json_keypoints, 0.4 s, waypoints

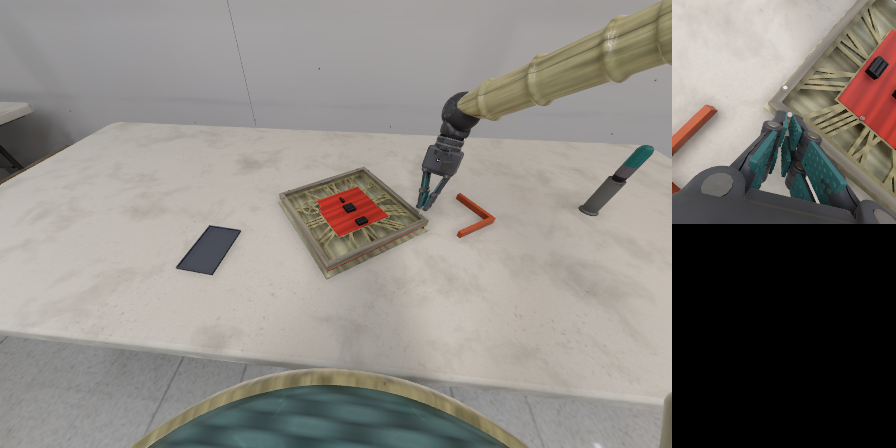R 687 -179 823, -31 17 -94, 50 87 -1, 6. Base. Head 6 44. Camera 131 9 1260, 71 8 -70, 11 -99 0
{"arm": {"points": [723.8, -199.4, 935.4, 680.5, -190.1, 823.2, 693.5, -167.5, 823.0]}, "base": [0.0, 0.0, 0.000], "head": [0.109, 0.775]}

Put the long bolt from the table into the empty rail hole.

{"arm": {"points": [723.8, -199.0, 929.9, 682.1, -187.0, 817.6, 692.1, -169.7, 817.5]}, "base": [0.1, 0.0, 0.000]}
